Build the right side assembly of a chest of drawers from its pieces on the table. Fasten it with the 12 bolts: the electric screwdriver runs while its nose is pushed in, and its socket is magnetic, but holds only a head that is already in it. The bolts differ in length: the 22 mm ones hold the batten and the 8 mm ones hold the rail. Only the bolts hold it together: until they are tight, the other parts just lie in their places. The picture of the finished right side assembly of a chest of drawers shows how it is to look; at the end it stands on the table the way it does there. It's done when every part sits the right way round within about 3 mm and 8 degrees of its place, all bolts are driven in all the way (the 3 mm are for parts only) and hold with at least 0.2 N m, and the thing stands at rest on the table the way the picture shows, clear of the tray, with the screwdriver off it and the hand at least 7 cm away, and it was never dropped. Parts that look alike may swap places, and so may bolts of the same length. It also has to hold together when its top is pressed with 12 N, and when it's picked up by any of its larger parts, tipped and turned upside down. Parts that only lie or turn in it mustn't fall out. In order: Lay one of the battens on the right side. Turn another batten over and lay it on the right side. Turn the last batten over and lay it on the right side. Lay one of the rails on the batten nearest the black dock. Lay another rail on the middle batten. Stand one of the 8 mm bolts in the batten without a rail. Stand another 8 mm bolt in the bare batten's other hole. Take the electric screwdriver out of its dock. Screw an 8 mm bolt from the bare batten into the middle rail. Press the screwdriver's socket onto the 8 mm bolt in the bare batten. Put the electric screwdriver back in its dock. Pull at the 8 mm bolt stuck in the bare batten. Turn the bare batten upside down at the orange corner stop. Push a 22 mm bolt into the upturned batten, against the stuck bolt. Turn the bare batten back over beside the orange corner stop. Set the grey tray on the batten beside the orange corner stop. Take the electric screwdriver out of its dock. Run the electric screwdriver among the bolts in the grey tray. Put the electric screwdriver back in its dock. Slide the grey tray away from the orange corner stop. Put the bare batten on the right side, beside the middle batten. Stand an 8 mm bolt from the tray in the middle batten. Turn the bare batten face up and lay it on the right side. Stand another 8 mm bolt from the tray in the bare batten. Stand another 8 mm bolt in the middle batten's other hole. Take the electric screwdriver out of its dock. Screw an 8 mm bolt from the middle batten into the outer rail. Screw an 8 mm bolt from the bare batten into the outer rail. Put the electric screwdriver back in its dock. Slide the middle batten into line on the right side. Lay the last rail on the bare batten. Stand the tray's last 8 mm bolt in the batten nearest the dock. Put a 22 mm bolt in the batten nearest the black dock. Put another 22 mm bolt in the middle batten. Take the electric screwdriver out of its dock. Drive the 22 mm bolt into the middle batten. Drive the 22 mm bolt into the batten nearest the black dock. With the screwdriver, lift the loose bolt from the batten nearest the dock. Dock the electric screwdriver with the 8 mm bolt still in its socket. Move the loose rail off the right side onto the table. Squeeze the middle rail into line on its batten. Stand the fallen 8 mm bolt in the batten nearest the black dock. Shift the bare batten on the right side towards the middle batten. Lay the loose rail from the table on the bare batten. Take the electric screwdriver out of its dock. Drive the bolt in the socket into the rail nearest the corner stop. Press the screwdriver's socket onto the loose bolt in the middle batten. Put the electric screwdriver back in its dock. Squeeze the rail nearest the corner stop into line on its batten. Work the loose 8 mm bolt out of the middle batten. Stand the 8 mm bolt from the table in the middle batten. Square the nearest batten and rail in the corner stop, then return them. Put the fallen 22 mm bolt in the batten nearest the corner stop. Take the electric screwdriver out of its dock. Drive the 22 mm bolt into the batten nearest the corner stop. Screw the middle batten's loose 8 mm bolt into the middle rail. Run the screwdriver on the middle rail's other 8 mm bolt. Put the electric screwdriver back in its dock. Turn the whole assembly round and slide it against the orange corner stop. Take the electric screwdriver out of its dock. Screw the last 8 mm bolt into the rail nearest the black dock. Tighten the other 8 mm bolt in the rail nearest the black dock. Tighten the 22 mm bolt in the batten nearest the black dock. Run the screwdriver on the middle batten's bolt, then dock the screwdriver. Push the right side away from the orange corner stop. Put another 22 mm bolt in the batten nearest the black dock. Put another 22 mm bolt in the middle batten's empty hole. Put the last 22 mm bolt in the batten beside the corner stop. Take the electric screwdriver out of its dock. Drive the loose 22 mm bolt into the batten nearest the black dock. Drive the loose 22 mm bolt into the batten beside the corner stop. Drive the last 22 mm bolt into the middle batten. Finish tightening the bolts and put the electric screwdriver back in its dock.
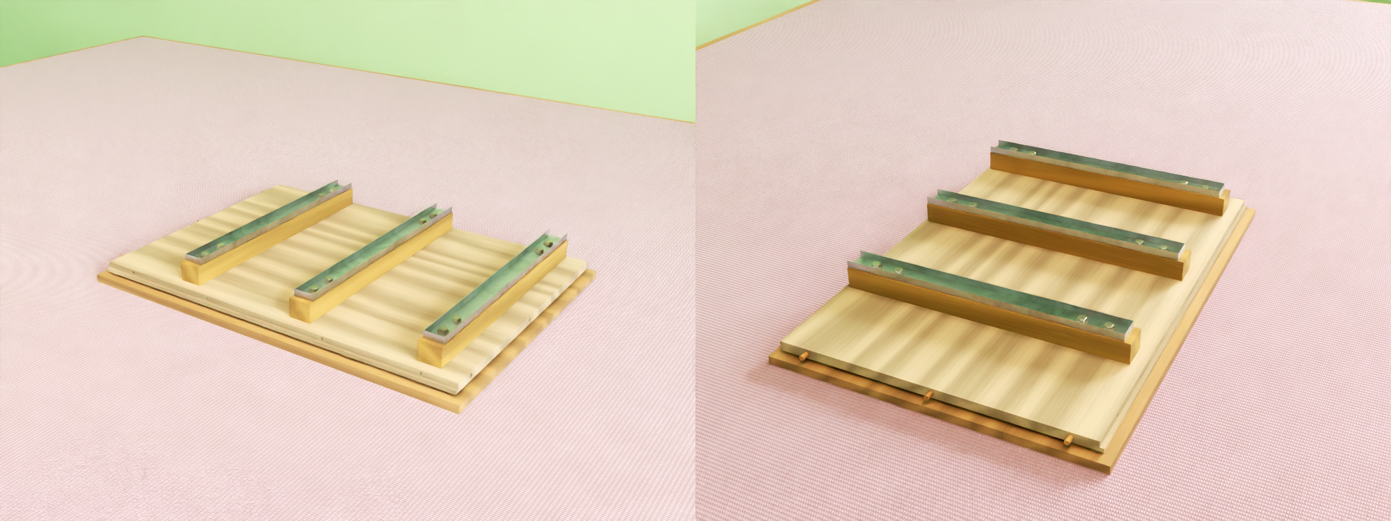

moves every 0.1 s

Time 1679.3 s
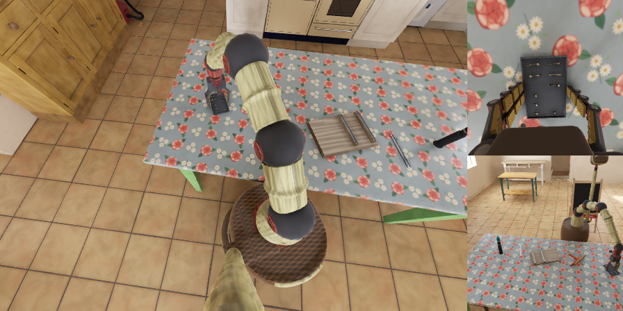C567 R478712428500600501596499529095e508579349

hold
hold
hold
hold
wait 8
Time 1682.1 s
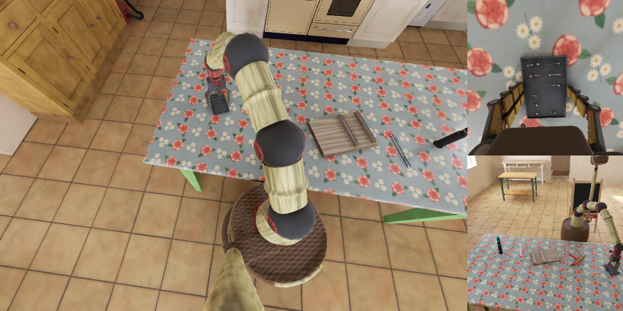C567 R478712427500600501596499528095e509578348

R501492501
hold
R501493500
R501491500
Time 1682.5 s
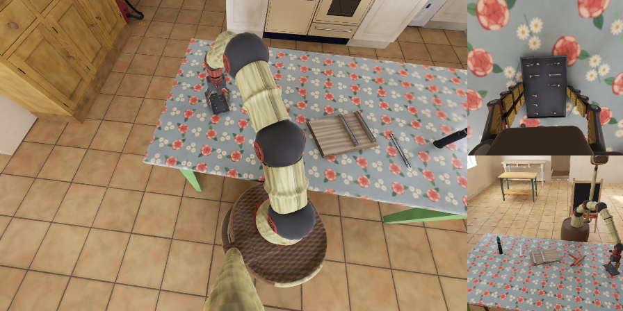C567 R478711428500600501596499528095e509578348

hold
hold
R501496499
hold
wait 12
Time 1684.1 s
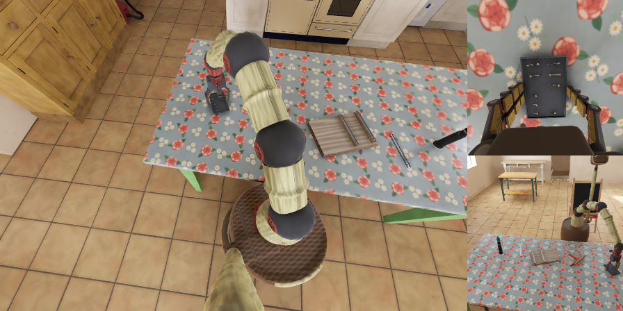C567 R478710428500600501596499528095e509578348

hold
hold
hold
hold
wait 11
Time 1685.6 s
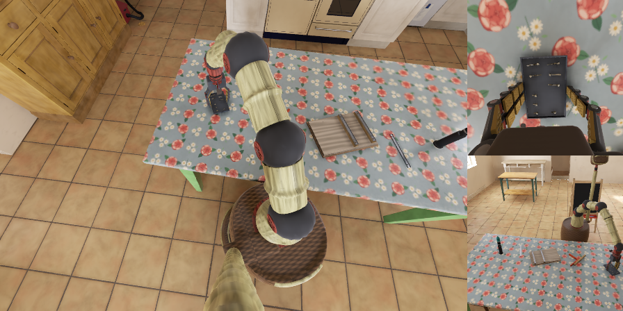C567 R478710428500600501596499528095e509578348

hold
hold
hold
hold
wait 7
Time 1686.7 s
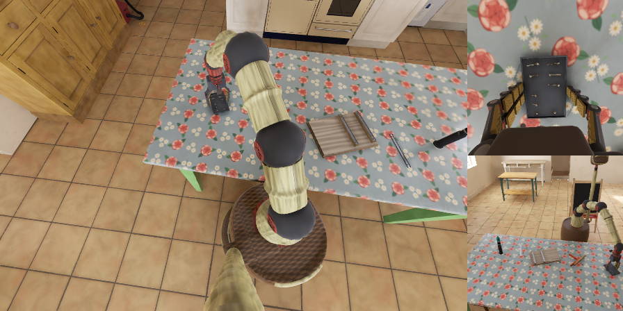C567 R478710428500600501596499528095e509578348

hold
hold
hold
hold
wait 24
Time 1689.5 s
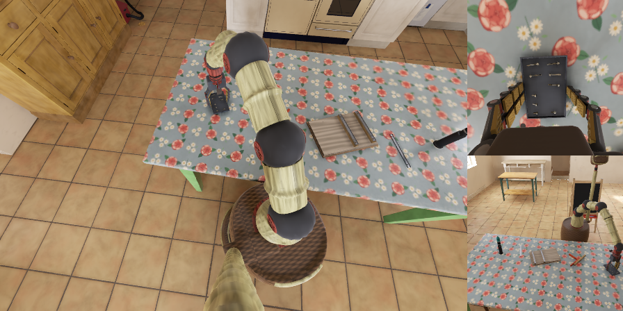C567 R478710428500600501596499528095e509578348

hold
hold
hold
hold
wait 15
